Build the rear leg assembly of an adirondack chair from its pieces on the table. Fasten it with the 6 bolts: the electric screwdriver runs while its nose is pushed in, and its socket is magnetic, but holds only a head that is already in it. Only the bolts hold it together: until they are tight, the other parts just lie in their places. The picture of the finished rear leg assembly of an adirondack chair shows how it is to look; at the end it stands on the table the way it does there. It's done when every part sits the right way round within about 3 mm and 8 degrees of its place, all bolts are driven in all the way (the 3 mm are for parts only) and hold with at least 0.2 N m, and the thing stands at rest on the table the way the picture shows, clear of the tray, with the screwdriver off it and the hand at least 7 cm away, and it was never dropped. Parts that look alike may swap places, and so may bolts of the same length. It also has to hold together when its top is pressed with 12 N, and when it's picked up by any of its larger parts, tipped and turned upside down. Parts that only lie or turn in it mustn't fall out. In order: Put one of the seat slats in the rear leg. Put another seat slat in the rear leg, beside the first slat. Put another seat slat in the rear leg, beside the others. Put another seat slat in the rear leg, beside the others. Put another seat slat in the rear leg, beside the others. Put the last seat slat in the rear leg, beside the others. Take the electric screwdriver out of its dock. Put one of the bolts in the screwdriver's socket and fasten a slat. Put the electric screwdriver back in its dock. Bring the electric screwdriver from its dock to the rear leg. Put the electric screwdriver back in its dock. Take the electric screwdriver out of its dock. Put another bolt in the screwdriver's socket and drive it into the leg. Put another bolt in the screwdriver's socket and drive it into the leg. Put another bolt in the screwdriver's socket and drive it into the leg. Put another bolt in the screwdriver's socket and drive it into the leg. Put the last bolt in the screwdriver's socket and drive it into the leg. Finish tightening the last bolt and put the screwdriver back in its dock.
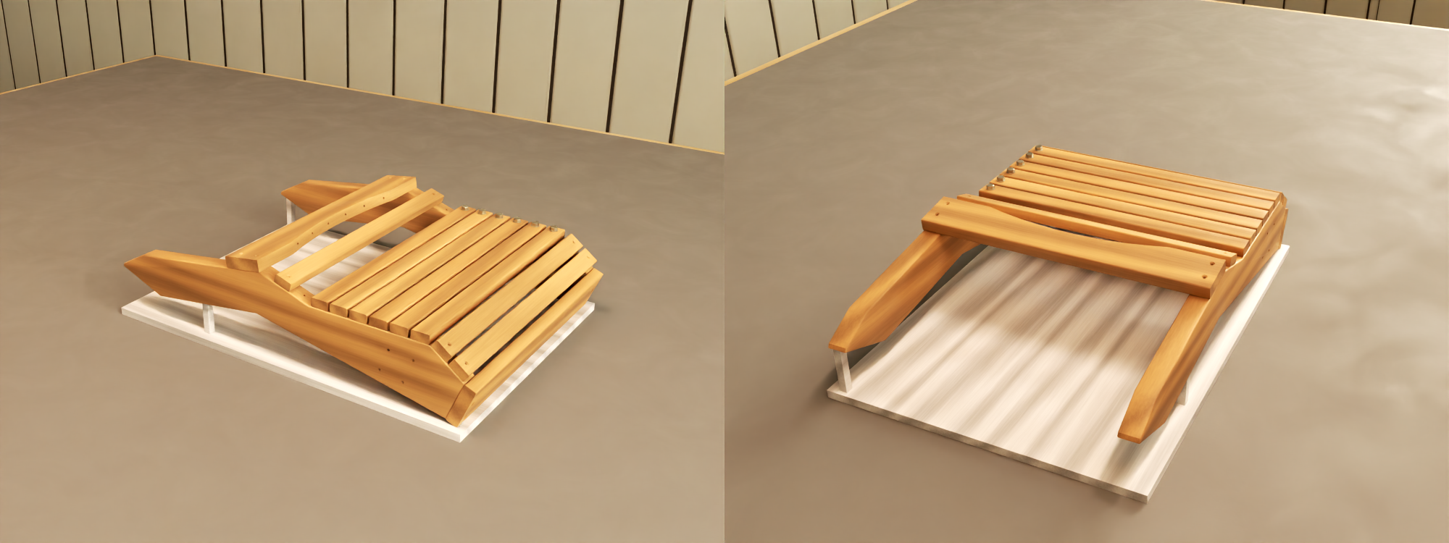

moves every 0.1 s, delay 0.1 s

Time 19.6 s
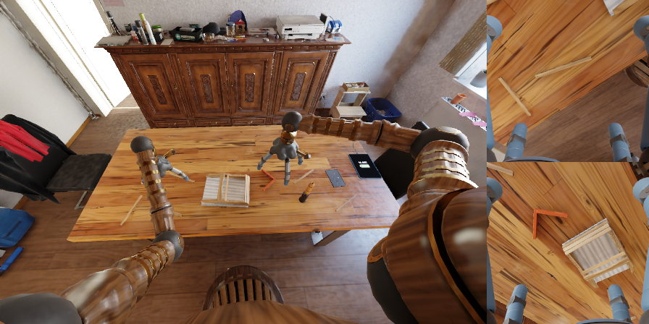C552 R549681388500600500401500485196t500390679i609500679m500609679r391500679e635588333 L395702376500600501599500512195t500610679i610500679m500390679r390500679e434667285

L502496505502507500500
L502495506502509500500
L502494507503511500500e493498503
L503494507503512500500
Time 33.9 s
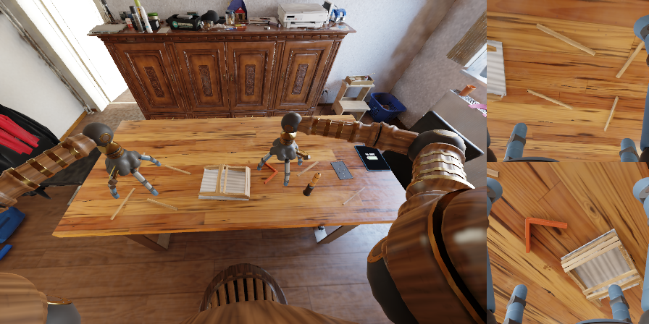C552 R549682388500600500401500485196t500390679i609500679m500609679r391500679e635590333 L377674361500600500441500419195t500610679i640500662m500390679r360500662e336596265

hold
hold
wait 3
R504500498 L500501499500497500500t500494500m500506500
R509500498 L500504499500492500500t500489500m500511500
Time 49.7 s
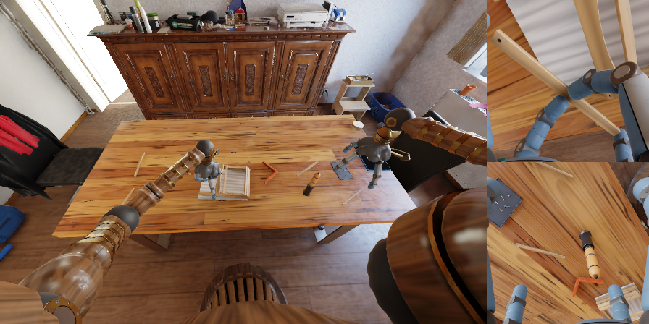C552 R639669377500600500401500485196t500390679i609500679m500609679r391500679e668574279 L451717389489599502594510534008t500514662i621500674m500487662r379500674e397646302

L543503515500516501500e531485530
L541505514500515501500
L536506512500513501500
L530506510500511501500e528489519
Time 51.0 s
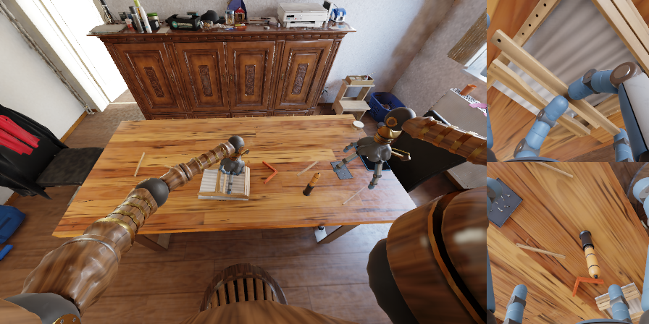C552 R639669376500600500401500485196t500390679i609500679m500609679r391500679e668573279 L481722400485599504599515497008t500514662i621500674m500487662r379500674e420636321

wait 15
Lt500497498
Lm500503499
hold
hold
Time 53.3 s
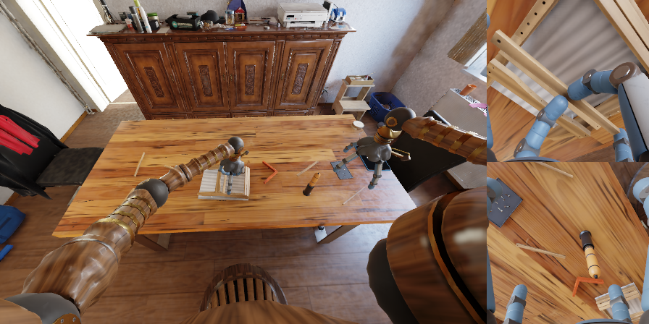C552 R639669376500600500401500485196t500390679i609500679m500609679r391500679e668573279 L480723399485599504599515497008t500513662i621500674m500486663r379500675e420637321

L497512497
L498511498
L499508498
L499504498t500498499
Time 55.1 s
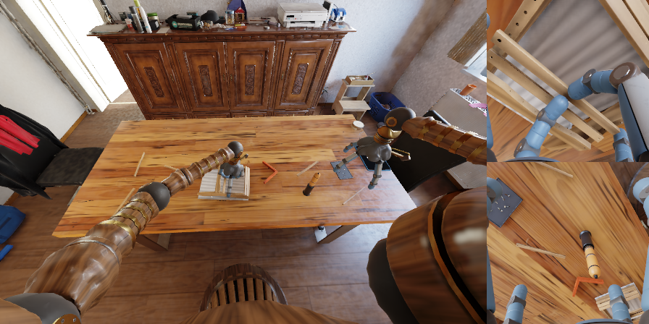C552 R639669376500600500401500485196t500390679i609500679m500609679r391500679e668573279 L480730398485599504599515497008t500514662i621500674m500487663r379500675e421639319

L499502499
L499502498
L499501499
L499501499
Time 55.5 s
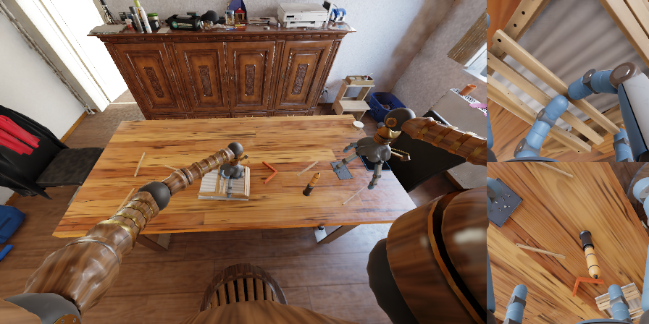C552 R639669376500600500401500485196t500390679i609500679m500609679r391500679e668574279 L480731398485599504599515497008t500514662i621500674m500487663r379500675e421639319

hold
hold
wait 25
L499500499
hold
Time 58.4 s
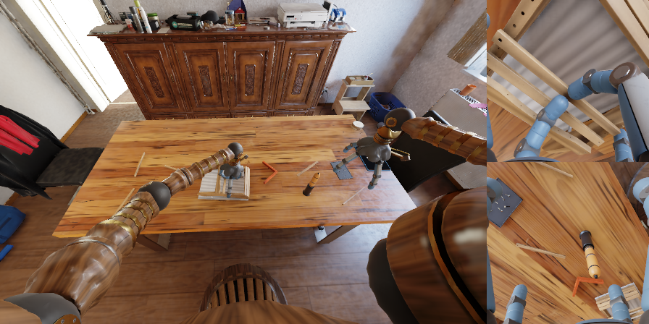C552 R639669376500600500401500485196t500390679i609500679m500609679r391500679e668574279 L480732398485599504599515497008t500514662i621500674m500487663r379500675e422639319

hold
Lt500497498
hold
hold
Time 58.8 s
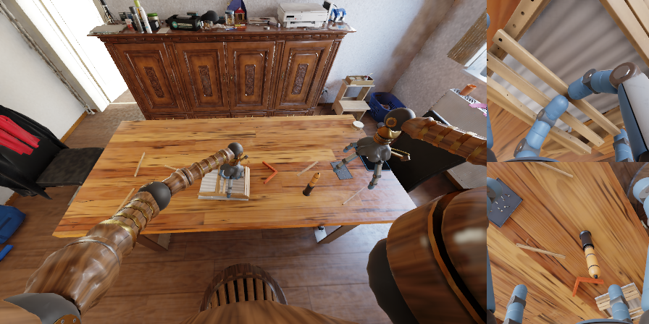C552 R639669376500600500401500485196t500390679i609500679m500609679r391500679e668574279 L479732398485599504599515497008t500514662i621500674m500487663r379500675e422639319

hold
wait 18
L499500499
L499501499t500498499m500503498
Lt500499500m500501500
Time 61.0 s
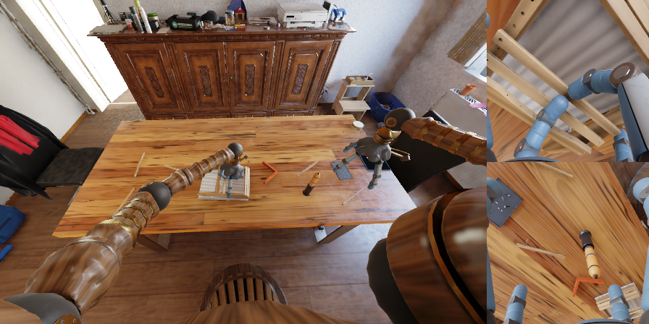C552 R639669376500600500401500485196t500390679i609500679m500609679r391500679e668574279 L479732398485599504599515497008t500514663i621500674m500487663r379500675e422639319

Lt500501500m500499501
Lt500502499m500498500
Lt500503499m500497500
Lt500503500m500495501
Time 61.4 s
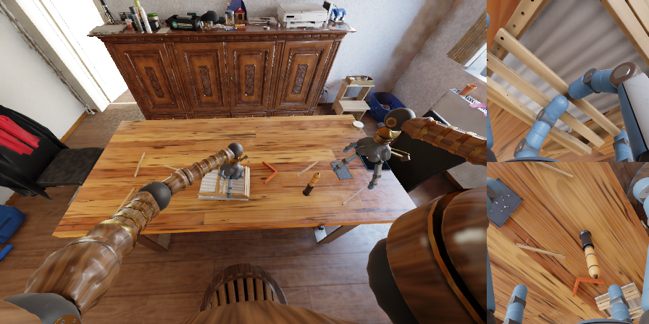C552 R639669376500600500401500485196t500390679i609500679m500609679r391500679e668574279 L479732399485599504599515497008t500515663i621500674m500487662r379500675e422639319

hold
Lm500495502
Lm500495502
Lm500494503
L499498499
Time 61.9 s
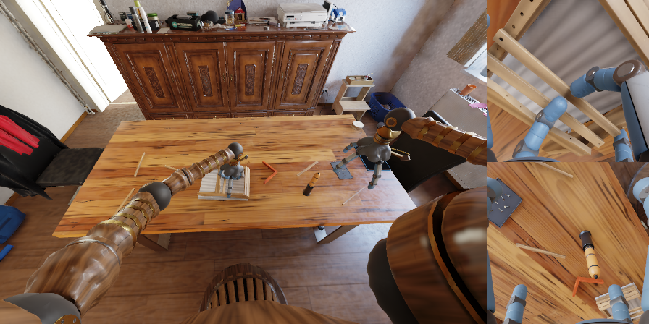C552 R639669376500600500401500485196t500390679i609500679m500609679r391500679e668574279 L480732399485599504599515497014t500518663i621500674m500484661r379500675e422639319

L499496499499500499500
L499491501499500497500t500503500i508500496m500492503r492500495
L499485505499500494500i515500491r484500490
L498482508498500491500i518500488m500499500r484500489
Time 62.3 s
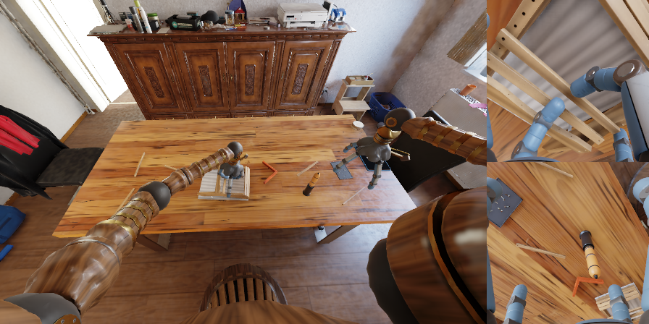C552 R639669376500600500401500485196t500390679i609500679m500609679r391500679e668574279 L480730399487599503599513497020t500519663i623500674m500479664r377500674e421639319

L498483508498500491500i515500489m500502498r486500490
L499487506498500493500i510500492m500503498r490500492
L500493503499500496500i506500495m500502499
Lr496500497
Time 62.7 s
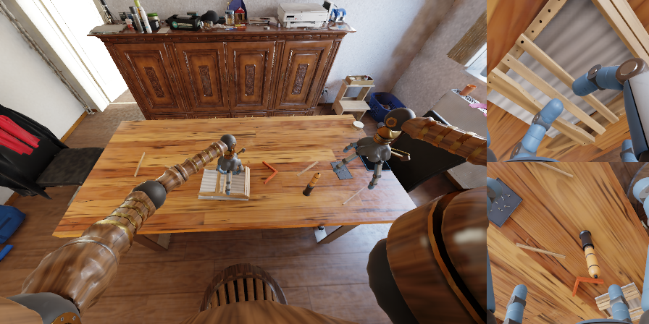C552 R639669376500600500401500485196t500390679i609500679m500609679r391500679e668574279 L480724402499600500600501497023t500521663i642500661m500478663r359500661e418638320

Li502500498r497500498
hold
hold
hold
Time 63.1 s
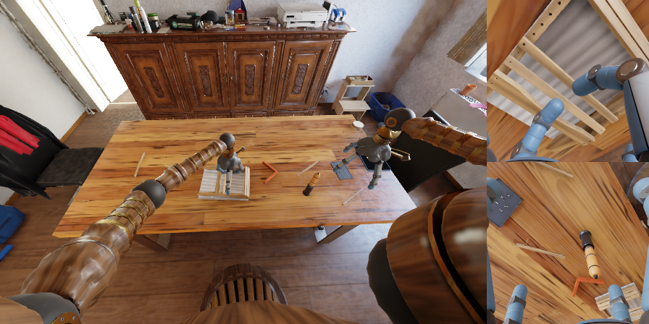C552 R639669376500600500401500485196t500390679i609500679m500609679r391500679e668574279 L480723403500600500600500497022t500521663i645500658m500479663r354500657e418637320

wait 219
L499497499
L499491503
L499484508e503488511
L500475515502500500500
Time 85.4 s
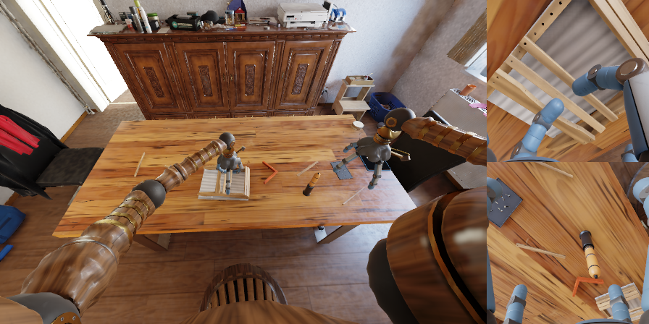C552 R639669376500600500401500485196t500390679i609500679m500609679r391500679e668574279 L480722403500600500600500497022t500521663i645500657m500479663r354500657e418637320

L500472523505500500500
L500478530509500499500
L500485535513500499500e504489508
L501488537515500499500
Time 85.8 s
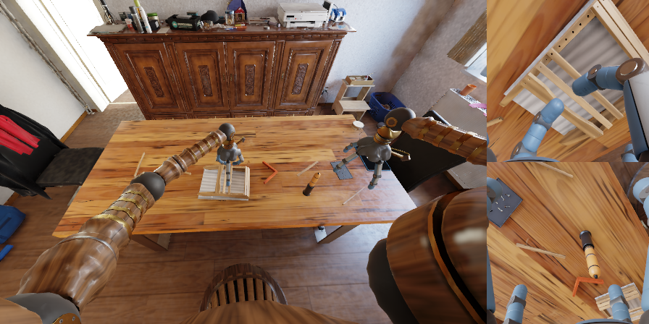C552 R639669376500600500401500485196t500390679i609500679m500609679r391500679e668573279 L480712414500600507600500497022t500521663i646500657m500479663r354500657e418631324

L501489539517500499500
L501491538518500499500
L500491539518500500500e503497504
L500492539518501500500
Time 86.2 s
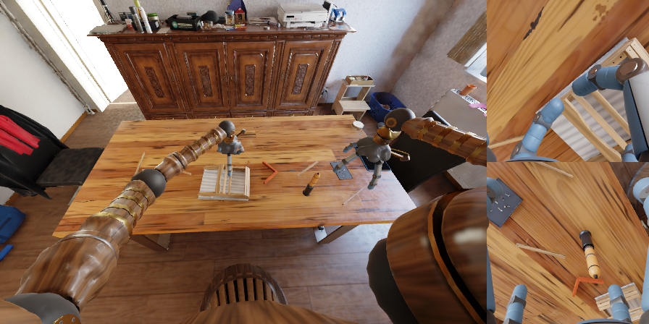C552 R639669376500600500401500485196t500390679i609500679m500609679r391500679e668574279 L481707434501594533600500497022t500521663i646500657m500479663r354500658e419629327

L501492539518501499500
L501493537517500499500e511497503
L501497532515500499500
L500504522511500499500
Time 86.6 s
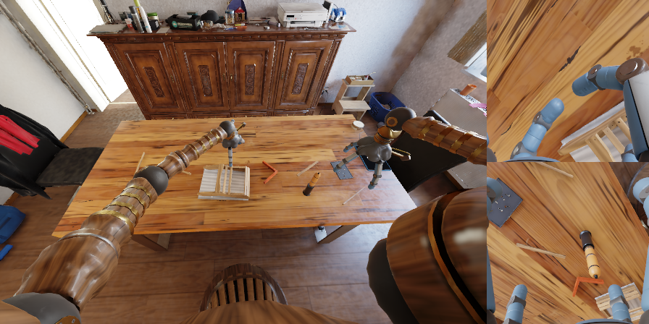C552 R639669376500600500401500485196t500390679i609500679m500609679r391500679e668573278 L481703453501584554600501497022t500521663i646500657m500479663r354500658e423627328

L501511510507500499500
L499511503504501500500
L498508499
L499503498501500500500
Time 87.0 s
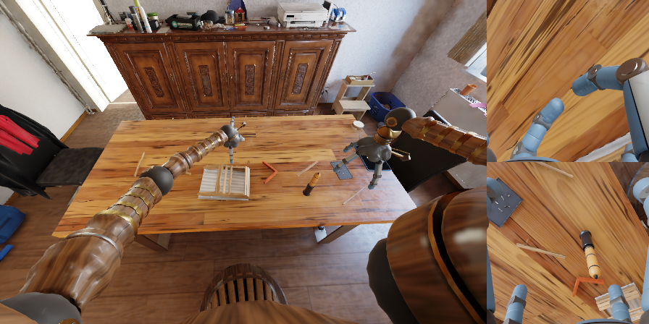C552 R639669376500600500401500485196t500390679i609500679m500609679r391500679e668573278 L481707458502579561600500496022t500521663i646500657m500479663r354500658e425629328

hold
hold
hold
hold
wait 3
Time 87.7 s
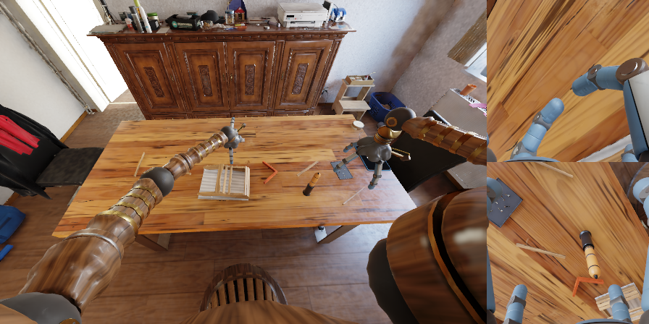C552 R639669376500600500401500485196t500390679i609500679m500609679r391500679e668573278 L482708458502579561600500496022t500521663i646500657m500479663r354500658e426629328

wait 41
L499500498
L499503499
L498505499
L498506498
L498506498
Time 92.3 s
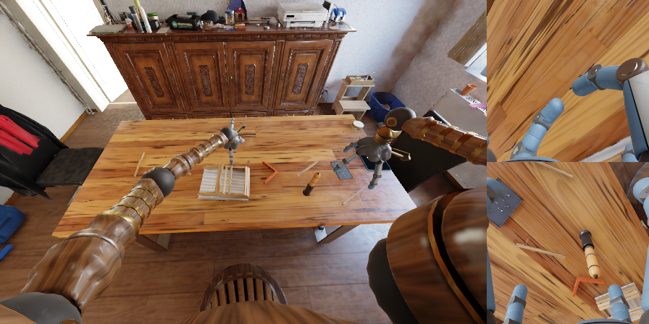C552 R639669376500600500401500485196t500390679i609500679m500609679r391500679e668573278 L481710458502579561600500496022t500521663i646500657m500479663r354500658e426629328

L499504498
L499501497
L498499496
L498499496
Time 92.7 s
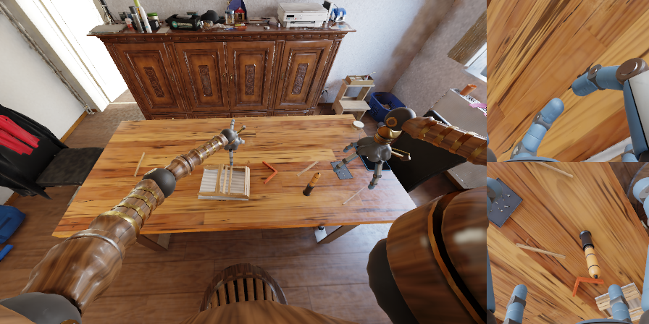C552 R639669376500600500401500485196t500390679i609500679m500609679r391500679e668573278 L481712457502579561600500496022t500521663i646500657m500479663r354500658e427630327

hold
Lr501500501
hold
L499497498r500500499
L499495499
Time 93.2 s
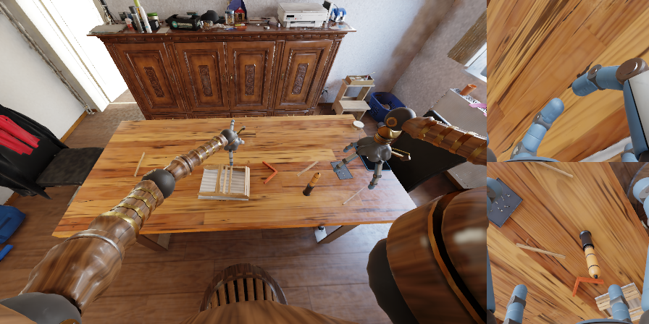C552 R639669376500600500401500485196t500390679i609500679m500609679r391500679e668573278 L481712457502579561600500496022t500521663i646500657m500479663r355500658e426630327

L499492499r498500498e502493504
L499488500r497500497
L499484500r497500497
L499480499r495500496
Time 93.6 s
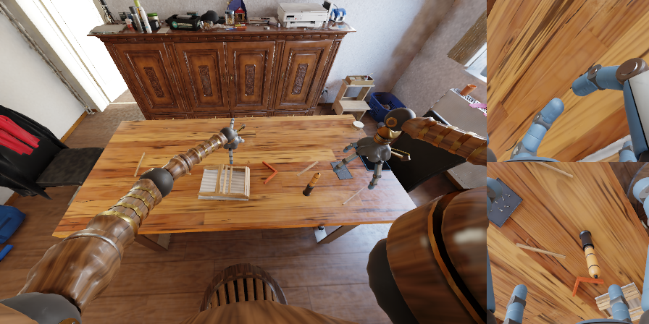C552 R639669376500600500401500485196t500390679i609500679m500609679r391500679e668573278 L481708457502579561600500496022t500521663i646500657m500479663r358500661e425629327

L499474499r495500496
L499470499e493490506
L500469498
L499471499
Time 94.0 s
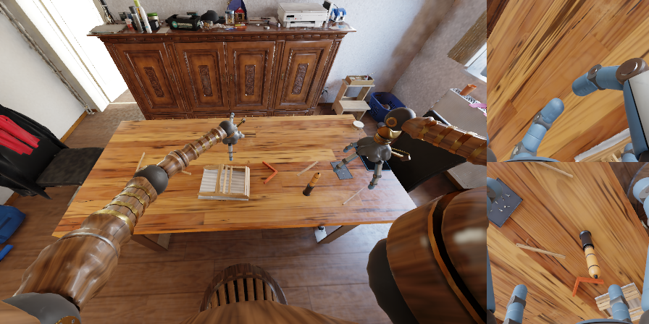C552 R639669376500600500401500485196t500390679i609500679m500609679r391500679e668573278 L481697457502579562600500496022t500521663i646500657m500479663r354500658e421627328

L500476499
L500481499
L500488499e501492504
L499495499
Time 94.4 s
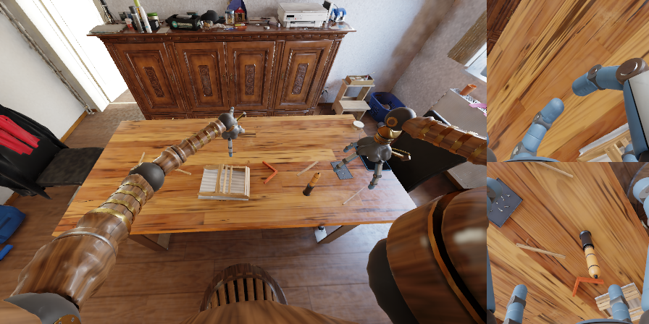C552 R639669376500600500401500485196t500390679i609500679m500609679r391500679e668573278 L481687457502579561600500496022t500521663i646500657m500479663r354500657e418624329

hold
hold
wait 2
L499500495499500500500
L498502491497500500500
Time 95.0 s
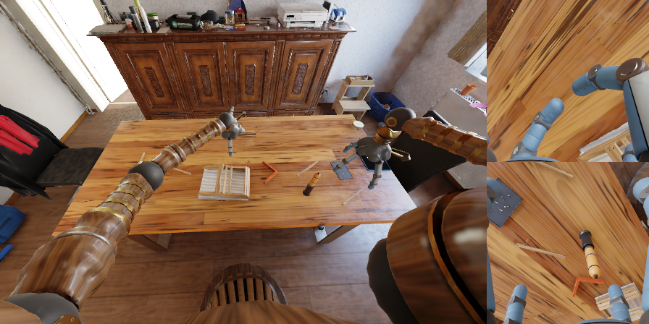C552 R639669376500600500401500485196t500390679i609500679m500609679r391500679e668573278 L481687457502579561600500496022t500521663i646500657m500479663r354500657e418623330

L498505484495500500500
L498508476492500500500
L498511469489500500500e498501499
L498512464487500501500
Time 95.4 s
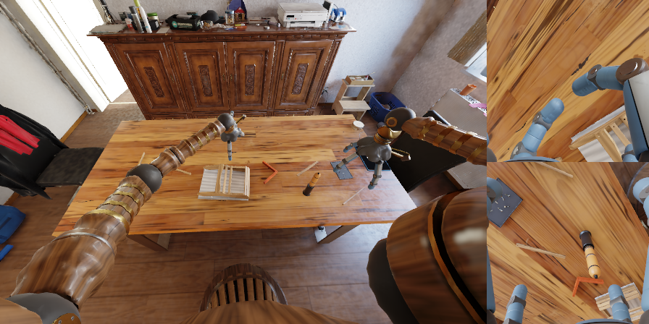C552 R639669376500600500401500485196t500390679i609500679m500609679r391500679e668573278 L481691449502585553600500496022t500521663i646500657m500479663r354500657e416625328

L498514461486500501500
L499516459485500501500
L499516459484500501500e502502499
L498515459484500500500
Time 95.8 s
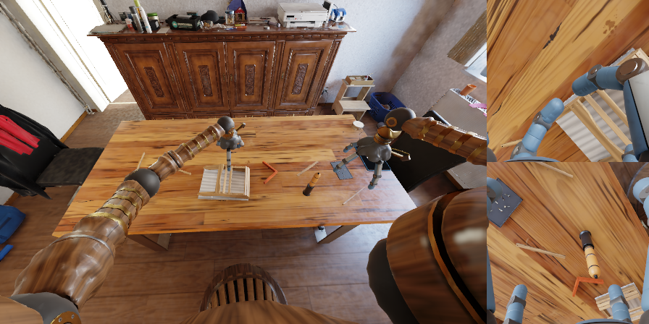C552 R639669376500600500401500485196t500390679i609500679m500609679r391500679e668573279 L481698431501594535600500496022t500521663i646500657m500479663r354500657e414628326

L496515459485500500500
L497516458485500501500e503505497
L497518461485500501500
L498519466487500501500
